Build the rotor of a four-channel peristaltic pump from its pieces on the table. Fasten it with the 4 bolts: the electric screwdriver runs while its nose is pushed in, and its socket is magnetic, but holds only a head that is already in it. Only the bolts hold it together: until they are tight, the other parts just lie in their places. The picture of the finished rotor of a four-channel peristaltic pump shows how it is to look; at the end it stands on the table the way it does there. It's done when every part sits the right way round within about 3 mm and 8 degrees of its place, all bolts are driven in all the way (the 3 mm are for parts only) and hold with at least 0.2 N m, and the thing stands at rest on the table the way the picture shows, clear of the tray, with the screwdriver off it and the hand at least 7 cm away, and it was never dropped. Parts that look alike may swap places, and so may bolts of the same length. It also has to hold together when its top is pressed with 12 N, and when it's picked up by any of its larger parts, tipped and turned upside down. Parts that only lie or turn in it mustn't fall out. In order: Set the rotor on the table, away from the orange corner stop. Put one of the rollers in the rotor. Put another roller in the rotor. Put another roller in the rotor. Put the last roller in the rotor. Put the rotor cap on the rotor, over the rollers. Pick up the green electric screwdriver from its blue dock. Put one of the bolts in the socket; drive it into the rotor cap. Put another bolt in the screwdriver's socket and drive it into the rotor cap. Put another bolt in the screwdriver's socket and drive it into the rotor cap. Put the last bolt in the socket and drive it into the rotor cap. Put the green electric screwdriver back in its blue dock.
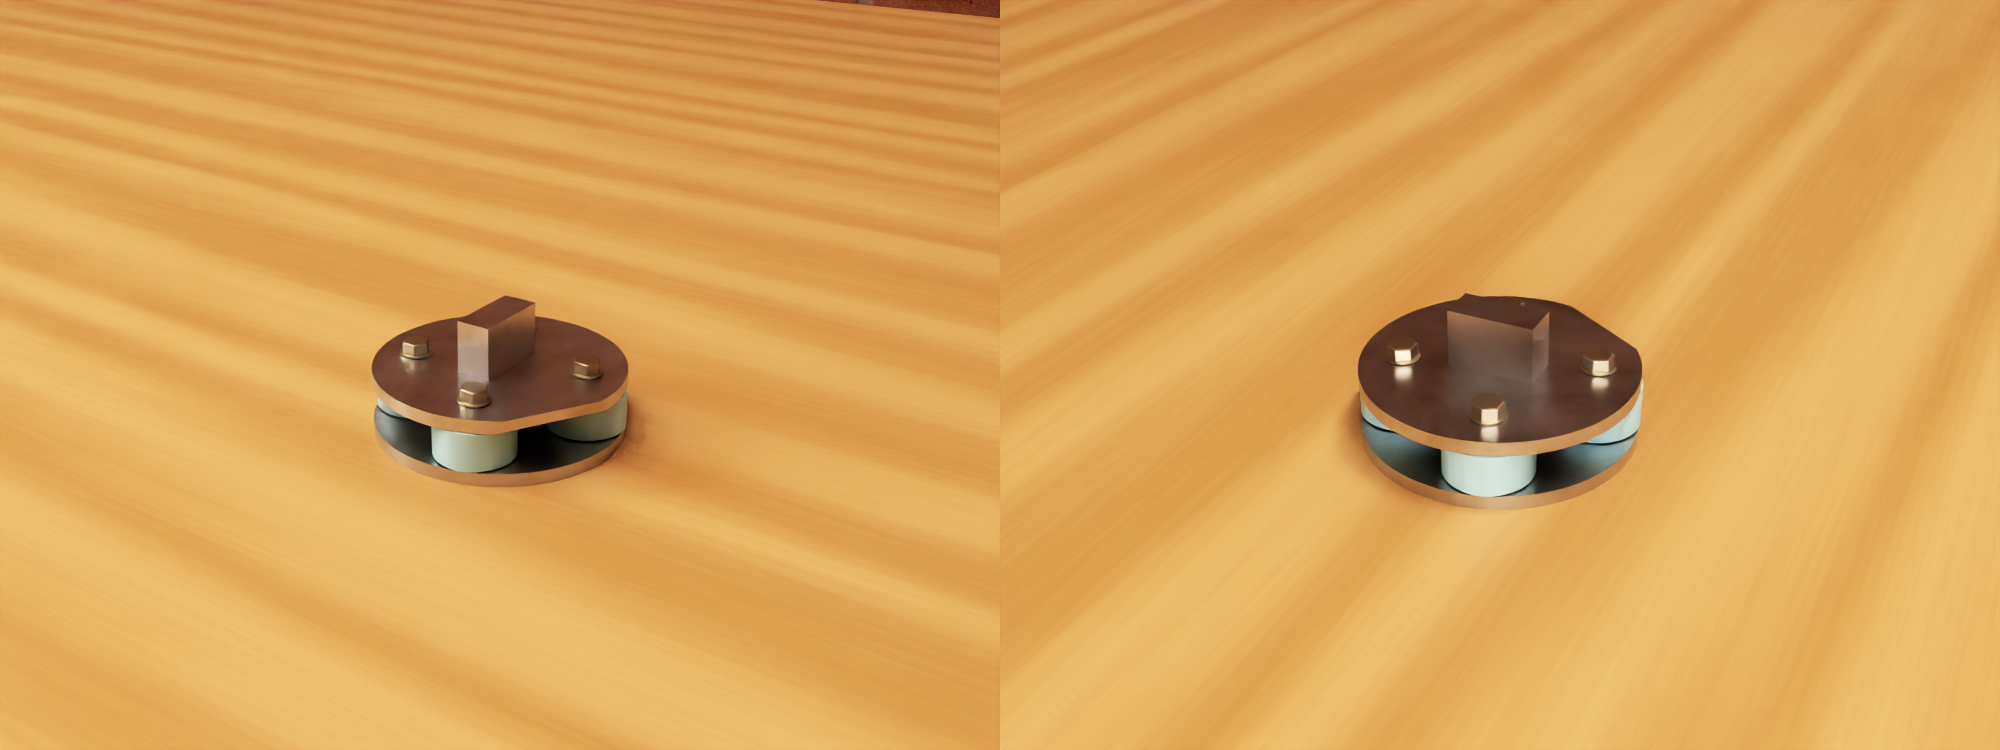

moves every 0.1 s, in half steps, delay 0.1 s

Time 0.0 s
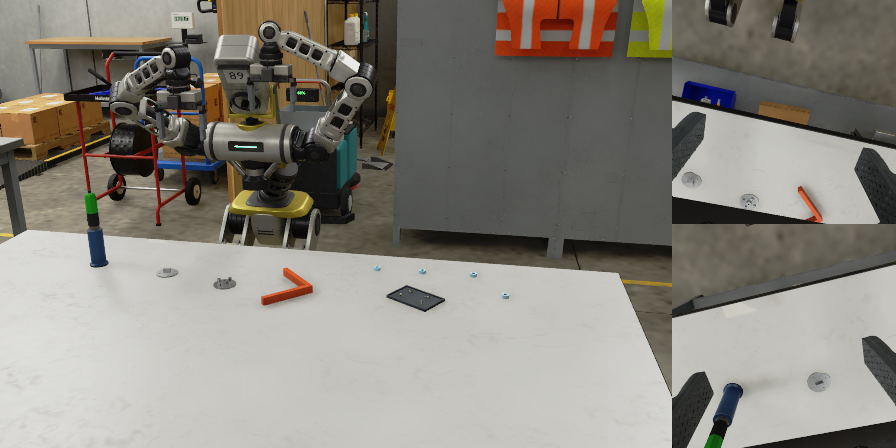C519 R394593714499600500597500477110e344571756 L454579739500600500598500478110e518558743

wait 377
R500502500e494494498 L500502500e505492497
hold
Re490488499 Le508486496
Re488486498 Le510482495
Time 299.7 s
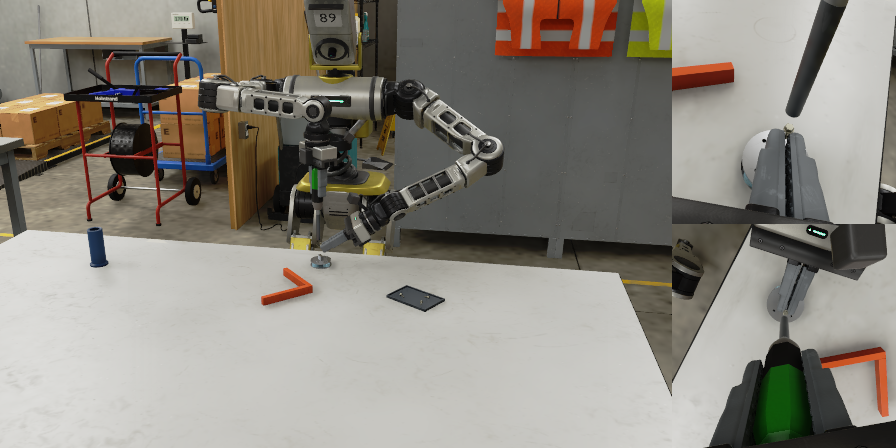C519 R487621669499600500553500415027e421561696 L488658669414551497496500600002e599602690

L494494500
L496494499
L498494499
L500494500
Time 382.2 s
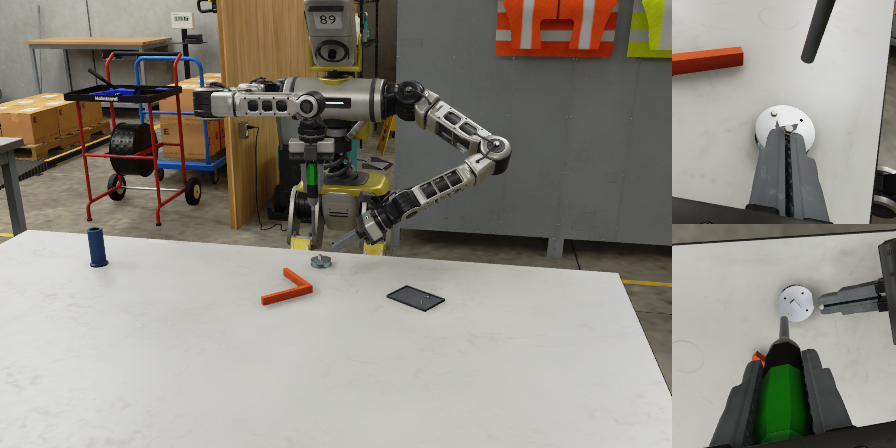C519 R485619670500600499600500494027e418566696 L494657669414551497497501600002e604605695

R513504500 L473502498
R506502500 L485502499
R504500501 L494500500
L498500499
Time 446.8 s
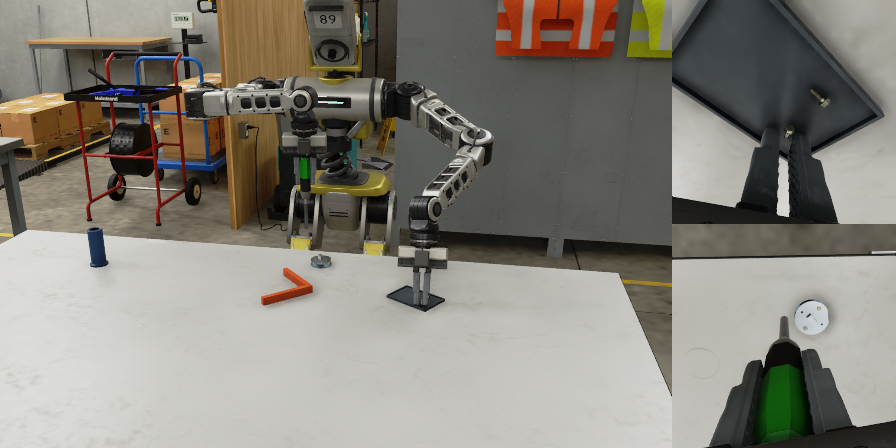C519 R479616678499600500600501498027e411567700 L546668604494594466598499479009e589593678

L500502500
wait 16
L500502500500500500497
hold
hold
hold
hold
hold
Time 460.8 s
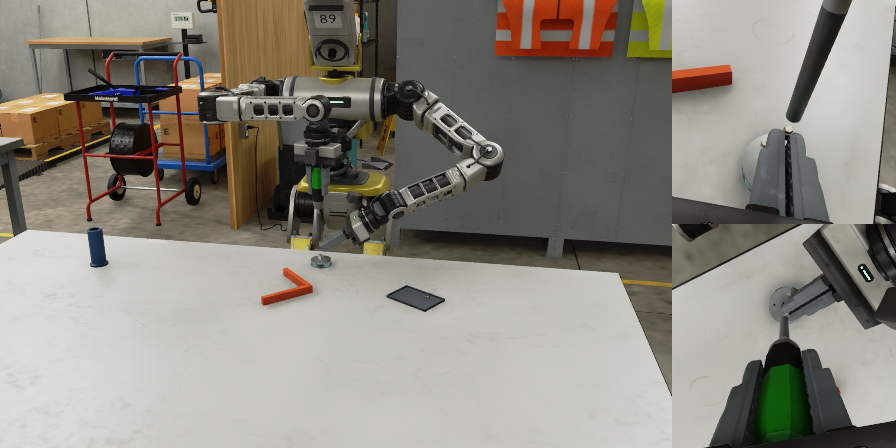C519 R487621670499600500591500458027e420568696 L488657670414551497497501600002e600606693

L497492501
L499492502
L502494501
L500496500
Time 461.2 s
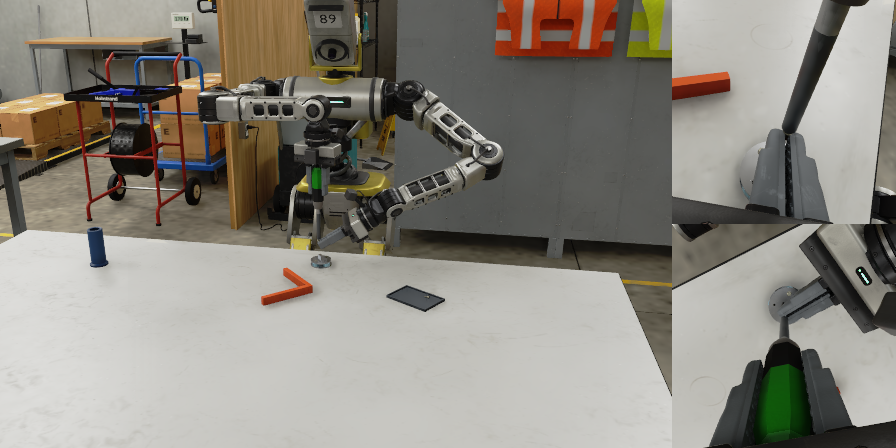C519 R487621670499600500591500458027e420568696 L487656670414551497497501600002e600605693

L500496500
hold
hold
L500498500
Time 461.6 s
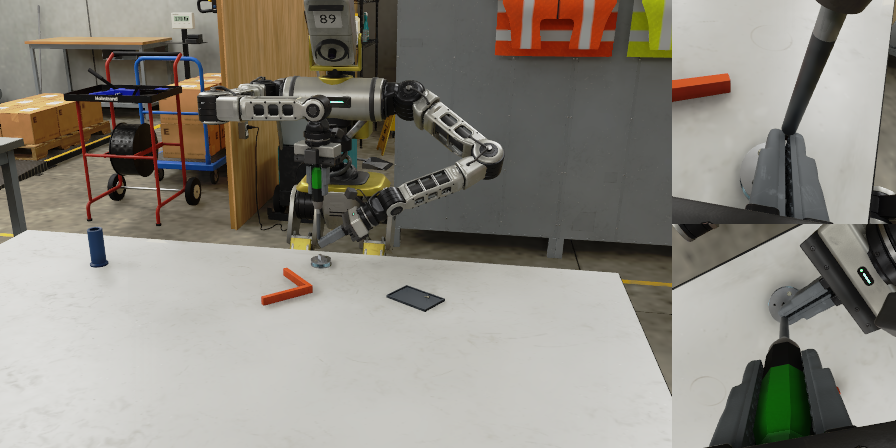C519 R487620670499600500591500458027e420568696 L487655670414551497497501600002e600605692

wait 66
L500498500
R500500500500496500500 L500496500
R500500500500490500500
R500500500500486500500
R500500500500484500500
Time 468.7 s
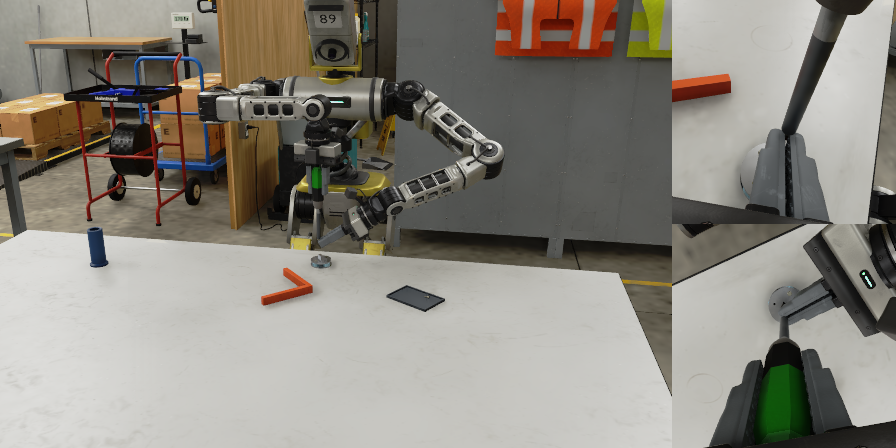C519 R487620670499600500593501464027e420568696 L487654669414551497497501600002e600605692

R500500500500484500500
R500500500500486500500
R499500502500490500500
R499500502500494500500
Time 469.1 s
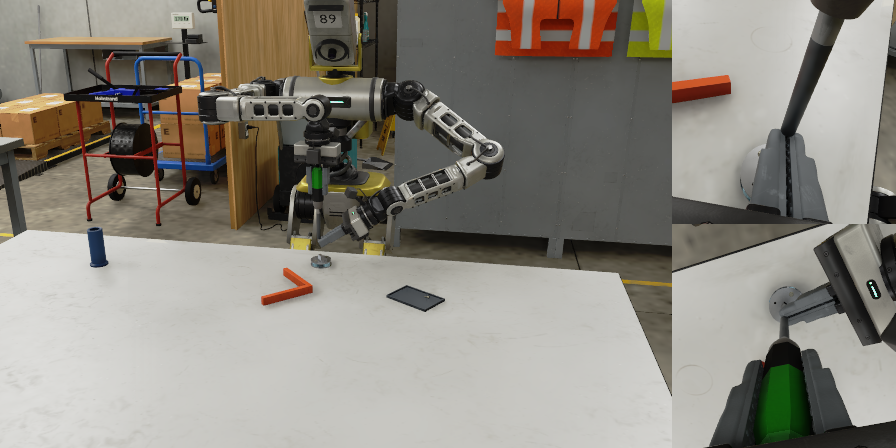C519 R487621670499600500596501474027e420569696 L487654670414551497497501600001e600605692

R500500500500496500500
L500500500500500500490
hold
hold
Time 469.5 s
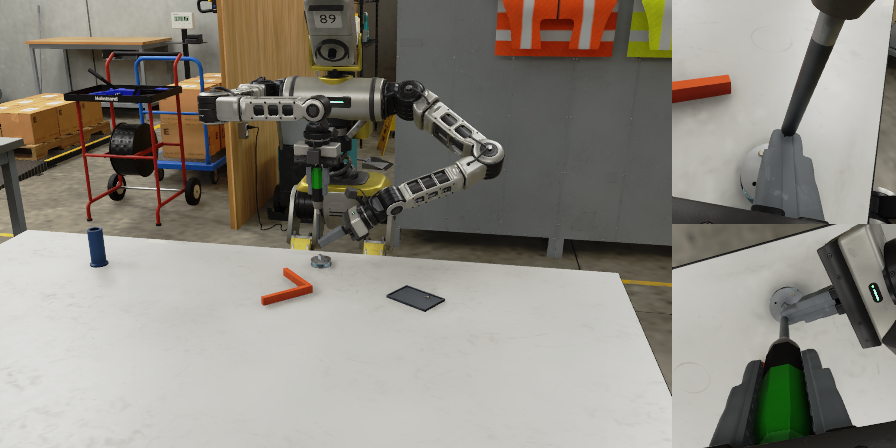C519 R487621670499600500597501475027e420569696 L487655669414551497497501600000e600605692

hold
hold
hold
hold
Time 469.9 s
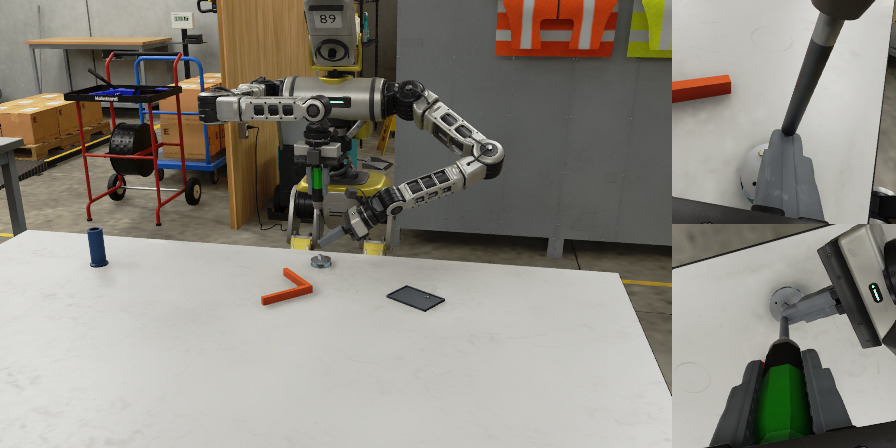C519 R487621670499600500597501475027e420569696 L487655669414551497497501600000e600605692

hold
hold
hold
hold
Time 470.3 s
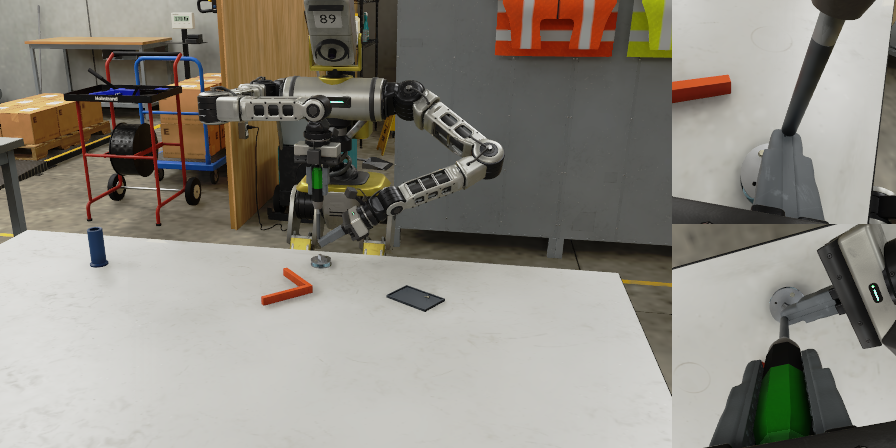C519 R487621670499600500597501475027e420569696 L487655669414551497497501600000e600605692

hold
hold
hold
hold
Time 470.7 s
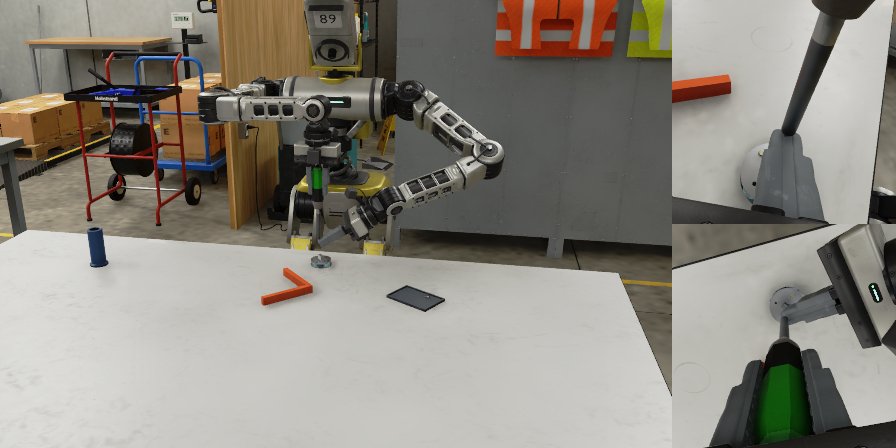C519 R487621670499600500597501475027e420569696 L487655669414551497497501600000e600605692

R500498500
hold
hold
hold
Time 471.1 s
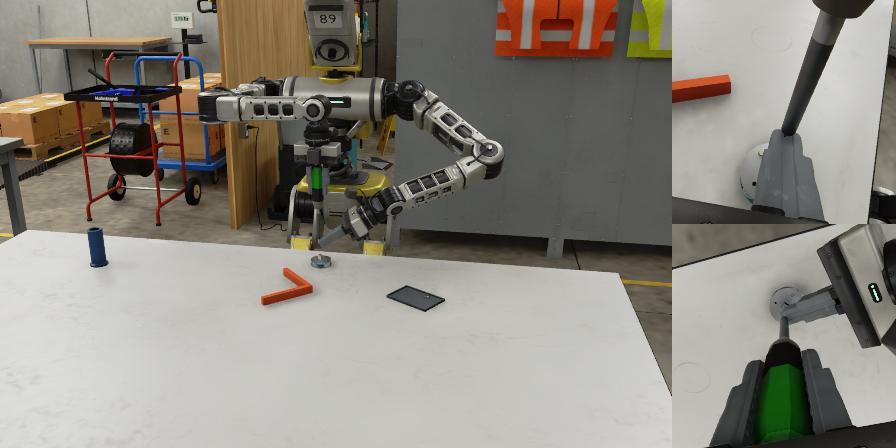C519 R487620670499600500597501475027e420569696 L487655669414551497497501600000e600605692

hold
hold
hold
hold
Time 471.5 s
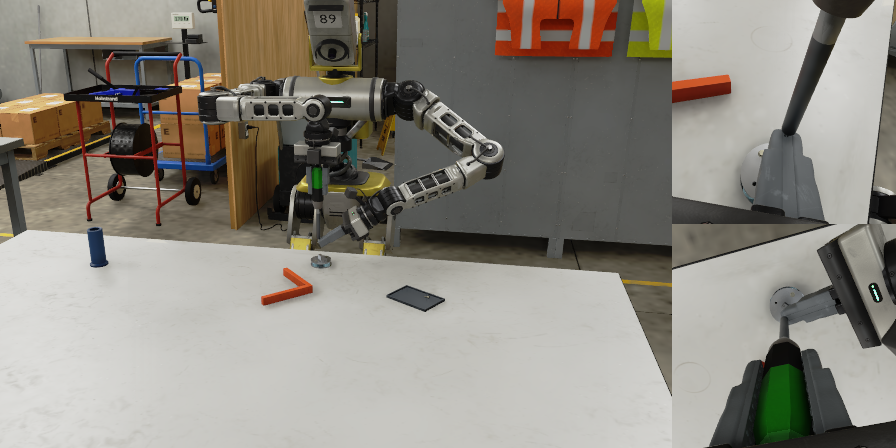C519 R487620670499600500597501475027e420569696 L487655669414551497497501600000e600605692

hold
hold
hold
hold
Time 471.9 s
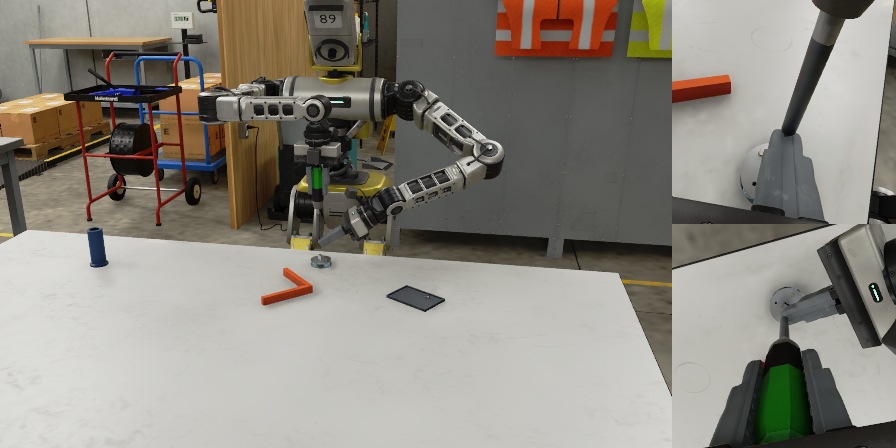C519 R487621670499600500597501475027e420569696 L487655669414551497497501600000e600605692

hold
hold
hold
hold
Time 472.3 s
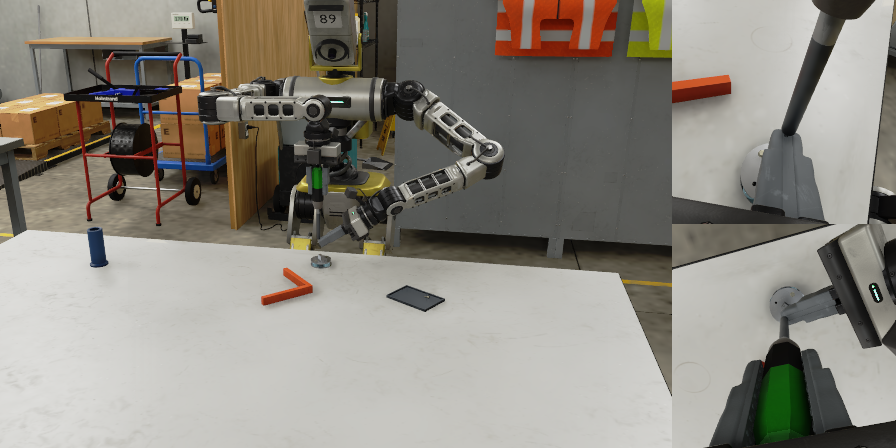C519 R487621670499600500597501475027e420569696 L487655669414551497497501600000e600605692

hold
hold
hold
hold
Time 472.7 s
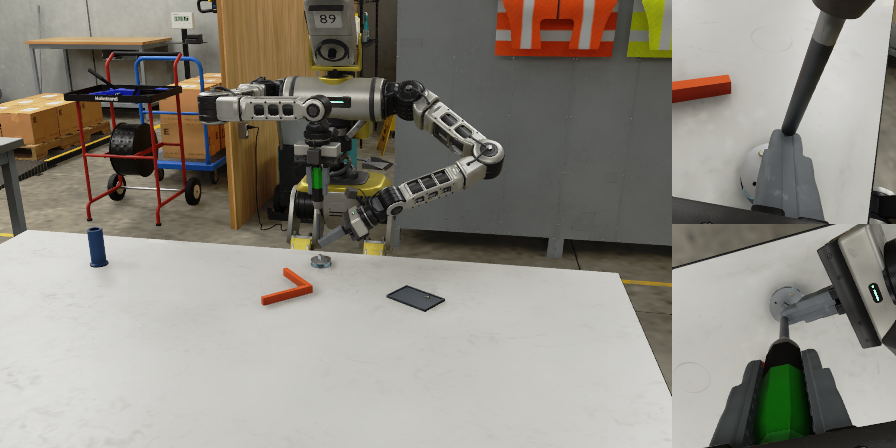C519 R487621670499600500597501475027e420569696 L487655669414551497497501600000e600605692

hold
hold
hold
hold
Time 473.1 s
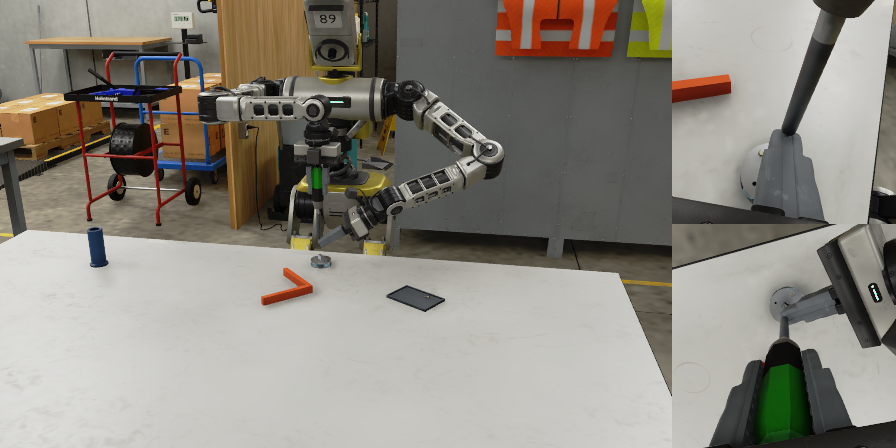C519 R487620670499600500597501475027e420569696 L487655670414551497497501600000e600605692

hold
hold
hold
hold
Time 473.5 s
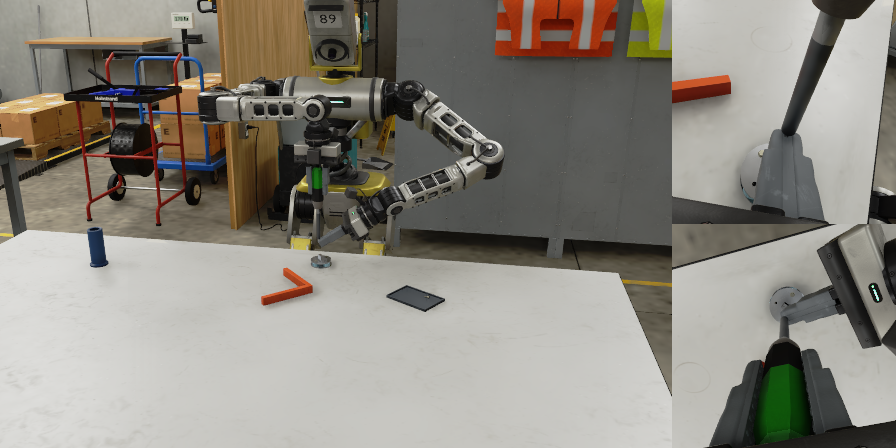C519 R487621670499600500597501475027e420569696 L487655669414551497497501600000e600605692

L499500502500500500540
L500500500500500500540
L500500500500500500540
L500500500500500500532
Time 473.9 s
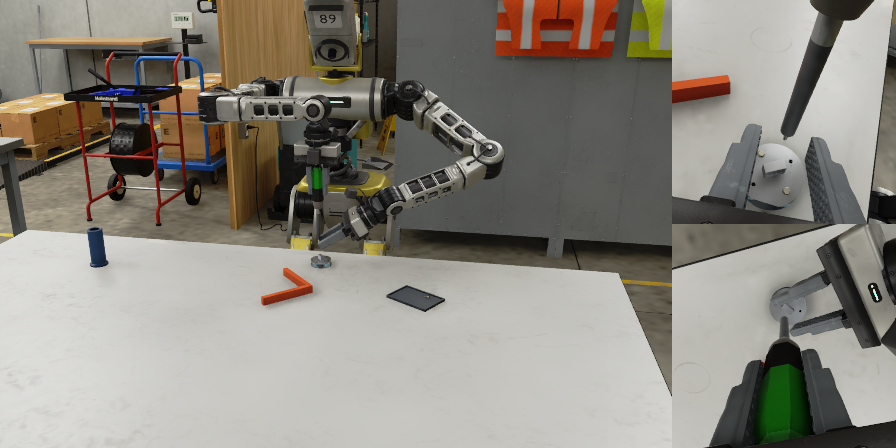C519 R487621670499600500597501475027e420569696 L487654669414551497497501600043e600605692

hold
hold
L500502500
L500506500
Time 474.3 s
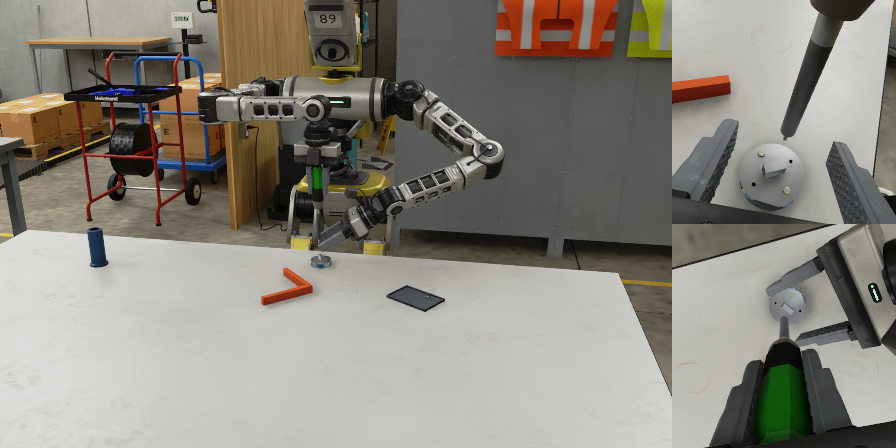C519 R487621670499600500597501475027e420569696 L487654670414551497497501600066e600605692

L500514500
L498526499
R503500499 L498534499499500502500
R506504496 L497538501
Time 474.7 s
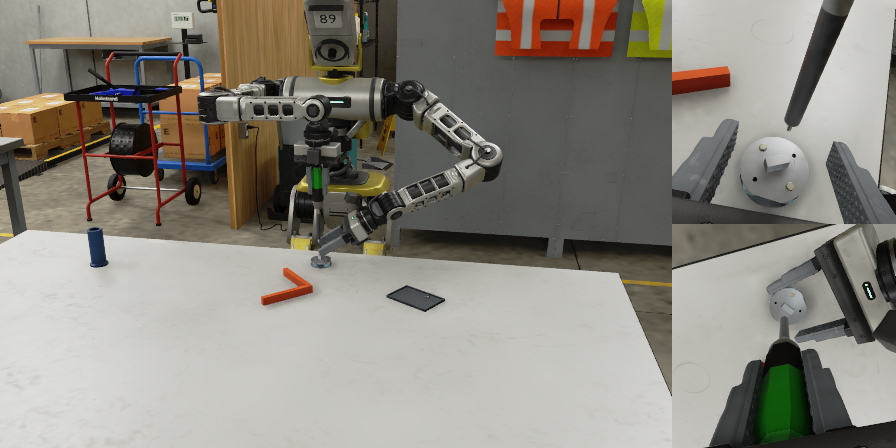C519 R487621670499600500597501475027e420569696 L487659670414551497497501600066e599607693

R511508491 L499538502
R516510489 L500530500
R516514489 L500520500500500500496
R516518490 L500512500
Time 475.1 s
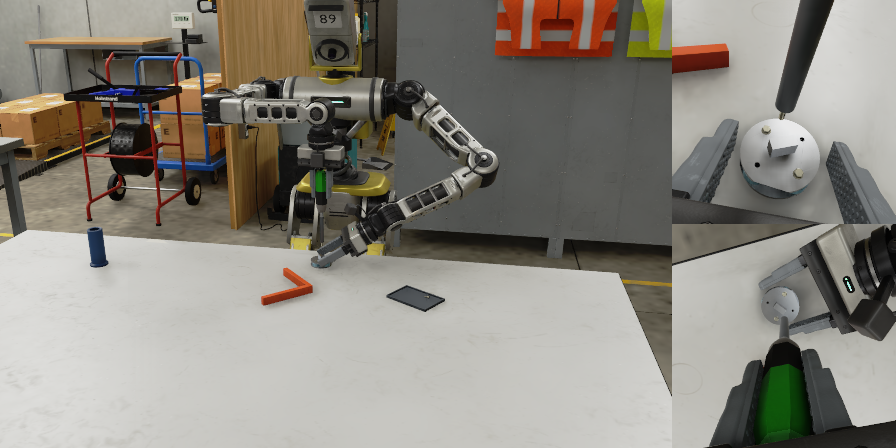C519 R490623668499600500597501475027e423569695 L487666670414550497497501600065e598611695

R511520493 L500506500500500500497
R505522497 L500504500
R503520499
R500518500
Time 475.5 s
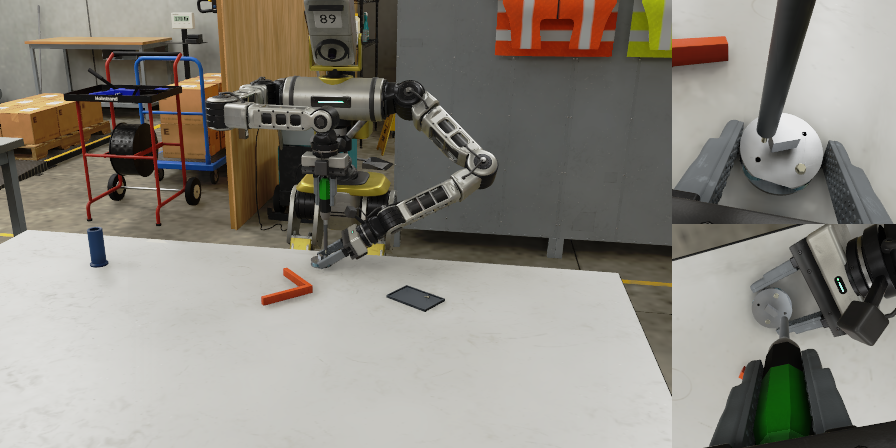C519 R492628666499600500597501475027e425572694 L487667670414550497497501600059e597613695

R500514500 L500500500500500500460
R500510500 L500500500500500500460
R500504500 L500500500500500500490
L500500500500500500490
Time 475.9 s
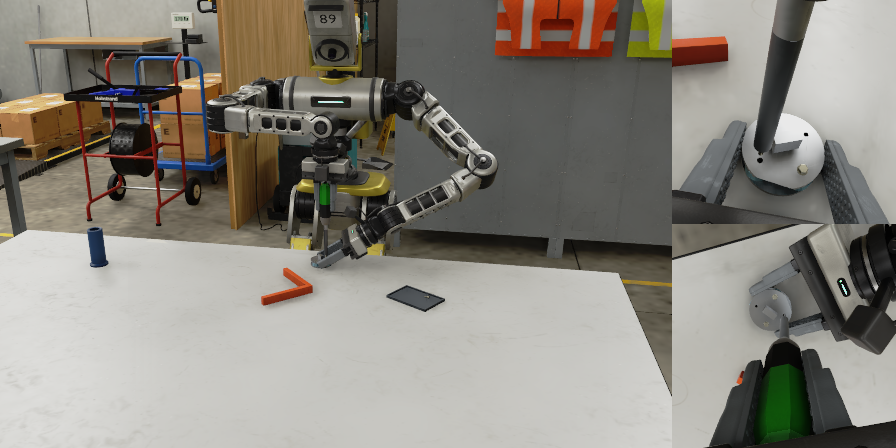C519 R492631666499600500597501475027e425574694 L487667670414550497497500600055e597613695

L500500500500500500490
hold
hold
hold
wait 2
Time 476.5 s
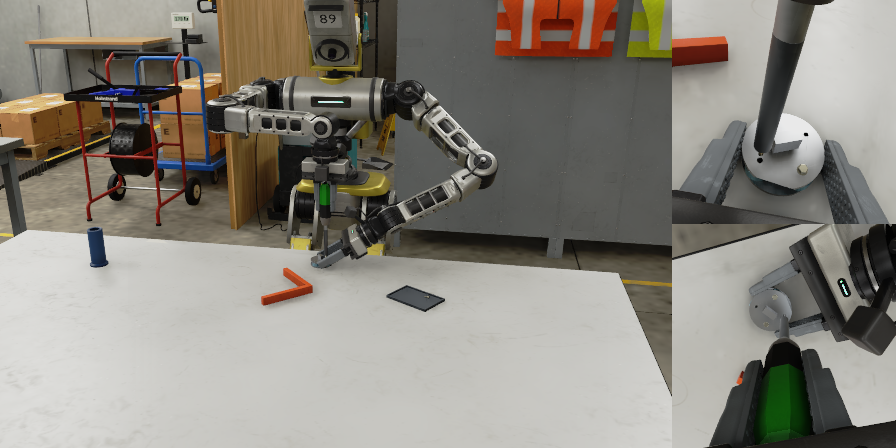C519 R492631666499600500597501475027e425574694 L487667670414550497497500600055e597613695

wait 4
R500500500
hold
hold
hold
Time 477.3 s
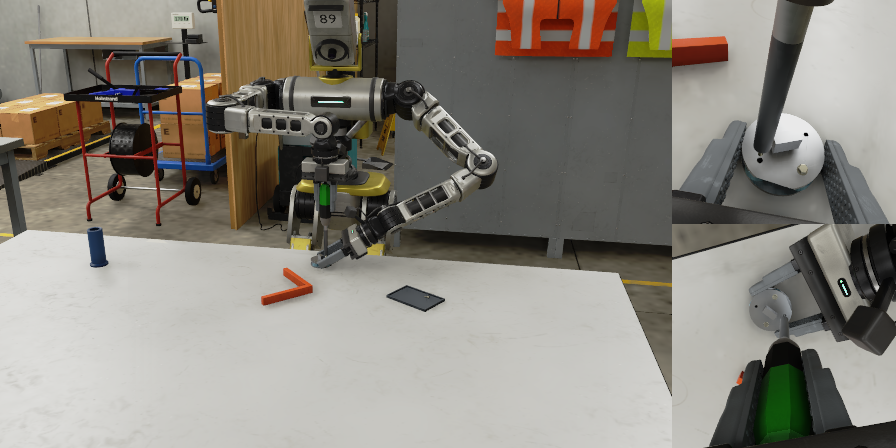C519 R492631666499600500597501475027e425574694 L487667670414550497497500600055e597613695

hold
hold
hold
hold
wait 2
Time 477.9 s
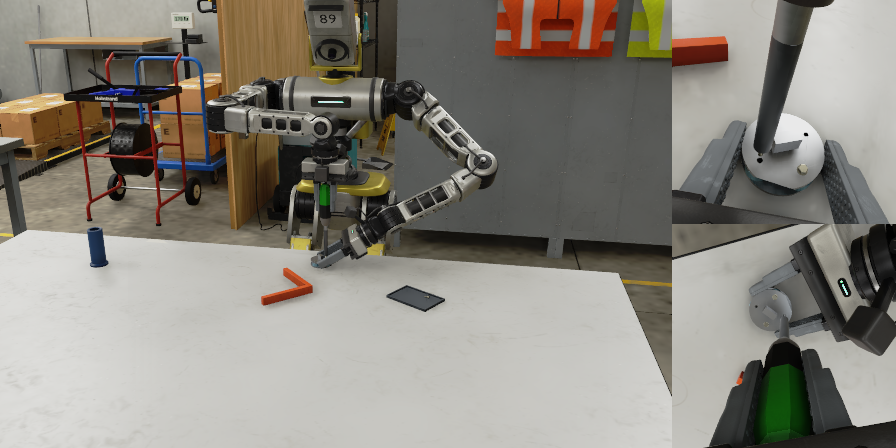C519 R492631666499600500597501475027e425574694 L487667670414550497497500600055e597613695

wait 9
R500498500
hold
hold
hold
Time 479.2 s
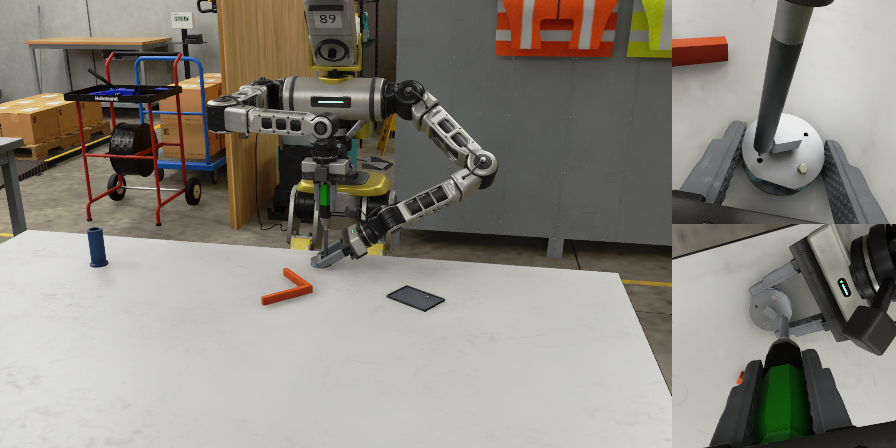C519 R492631666499600500597501475027e425574694 L487667670414550497497500600055e597613695

hold
hold
hold
hold
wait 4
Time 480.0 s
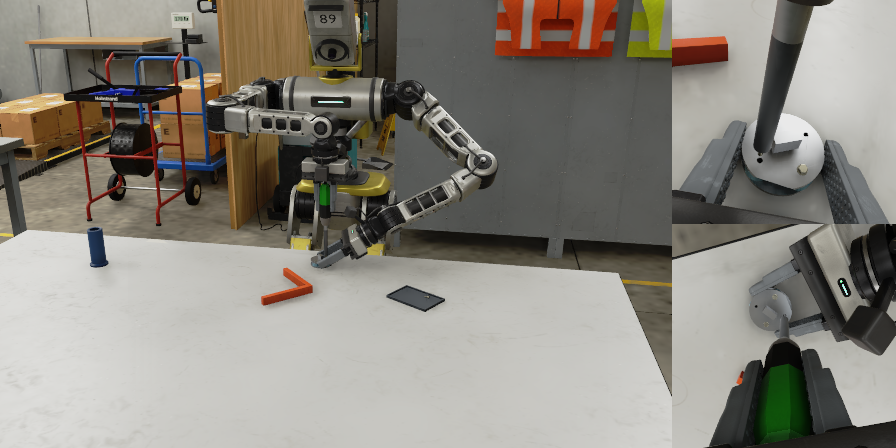C519 R492631666499600500597501475027e425574694 L487667670414550497497500600055e597613695

hold
hold
hold
hold
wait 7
